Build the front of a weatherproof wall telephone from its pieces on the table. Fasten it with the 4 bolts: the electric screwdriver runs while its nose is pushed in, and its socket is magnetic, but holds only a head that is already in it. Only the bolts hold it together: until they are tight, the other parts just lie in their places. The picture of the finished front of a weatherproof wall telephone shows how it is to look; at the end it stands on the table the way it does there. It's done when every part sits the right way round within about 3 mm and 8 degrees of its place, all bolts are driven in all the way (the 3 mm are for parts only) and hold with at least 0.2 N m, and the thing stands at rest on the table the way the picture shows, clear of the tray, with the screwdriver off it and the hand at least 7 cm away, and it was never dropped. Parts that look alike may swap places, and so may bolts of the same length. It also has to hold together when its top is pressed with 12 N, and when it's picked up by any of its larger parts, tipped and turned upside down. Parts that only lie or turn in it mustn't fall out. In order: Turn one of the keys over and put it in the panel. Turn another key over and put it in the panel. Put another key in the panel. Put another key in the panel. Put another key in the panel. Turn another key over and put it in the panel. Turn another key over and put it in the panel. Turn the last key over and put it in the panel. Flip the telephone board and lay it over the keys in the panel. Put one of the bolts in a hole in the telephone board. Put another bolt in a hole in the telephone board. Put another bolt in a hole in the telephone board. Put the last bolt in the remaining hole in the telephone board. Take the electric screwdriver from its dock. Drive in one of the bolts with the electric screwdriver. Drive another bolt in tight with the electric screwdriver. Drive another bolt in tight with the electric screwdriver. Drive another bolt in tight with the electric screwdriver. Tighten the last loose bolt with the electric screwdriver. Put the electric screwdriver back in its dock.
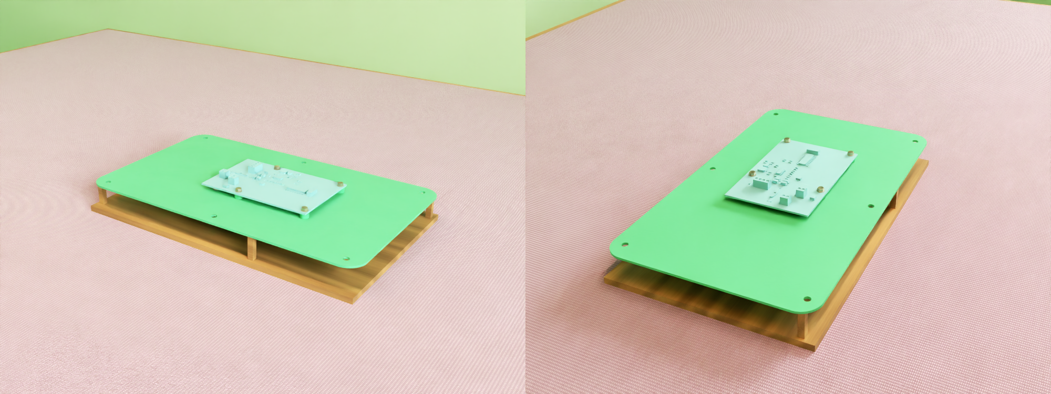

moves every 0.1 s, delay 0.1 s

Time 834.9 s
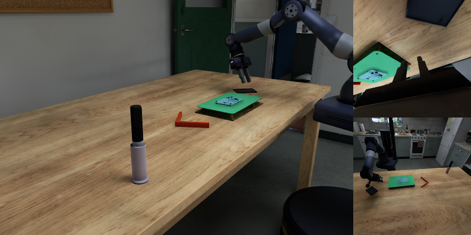C519 R593587634521585451589504545030e638500612

R509502516485536499500
R510501517484535498500
R511501517484533498500
R511503519484530498500
R511508520487523498500
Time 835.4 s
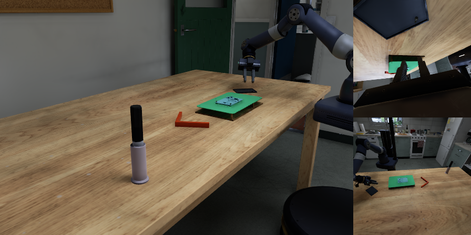C519 R598588643481567428598505479030e651505626

R512514520490516499500
R512517519494510499500
R512517518
R510513512500501500500
R508509507
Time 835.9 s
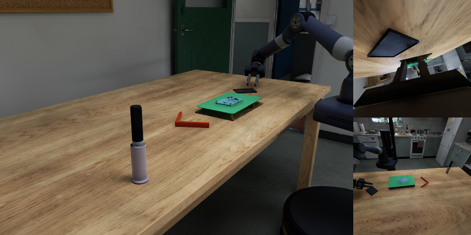C519 R604596653466558426591499458030e656515634

R504504503
R501501501
hold
hold
hold
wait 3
